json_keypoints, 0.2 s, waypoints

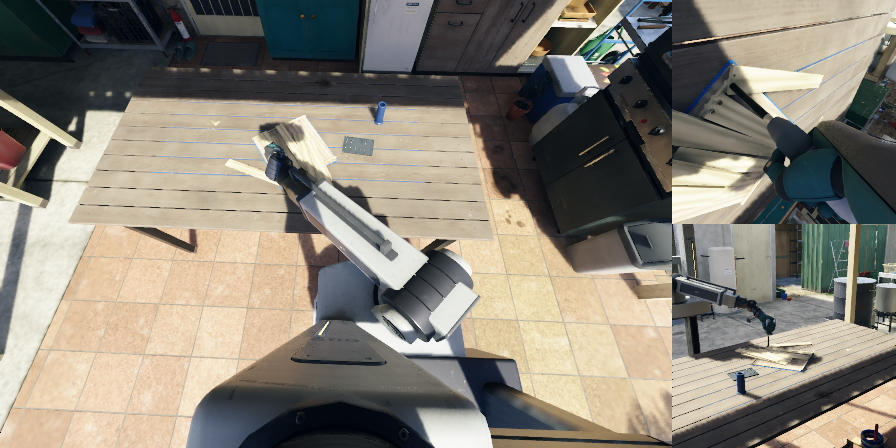R 607 395 140, 84 -36 -42, 17 89 -42, 0, tips 37 65 101, 19 32 74, 5 28 74, -8 26 69, -19 29 65. Base. Camera 9 174 884, 36 1 -93, 3 -100 0
{"arm": {"points": [506.2, 438.1, 190.3, 604.9, 386.3, 144.7, 608.3, 404.1, 136.3], "thumb": [37.1, 65.5, 101.2], "index": [19.1, 31.6, 73.7], "middle": [5.4, 28.4, 73.9], "ring": [-7.8, 26.3, 69.4], "little": [-18.6, 29.1, 64.9]}, "base": [0.0, 0.0, 0.000]}

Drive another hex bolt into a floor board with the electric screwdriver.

{"arm": {"points": [505.9, 438.3, 188.6, 604.7, 386.4, 143.4, 608.1, 404.1, 134.9], "thumb": [33.7, 71.8, 98.4], "index": [19.1, 30.6, 52.8], "middle": [5.4, 28.4, 73.8], "ring": [-8.3, 25.6, 68.8], "little": [-15.5, 29.7, 62.7]}}
